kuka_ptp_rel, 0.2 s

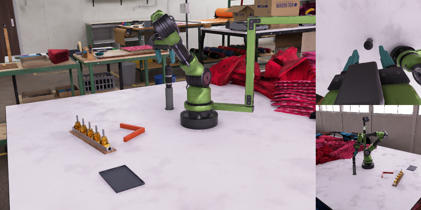R joints 17 45 -130 124 -1 87 4, -157 -207 258, -31 3 -95, 9 100 0, 62. Camera 1451 399 540, -89 -36 -29, -37 93 -4

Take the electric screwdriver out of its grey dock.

PTP_REL {A1 0.51, A2 -0.12, A3 0.69, A4 0.88, A5 0.99, A6 -1.53, A7 0.25}
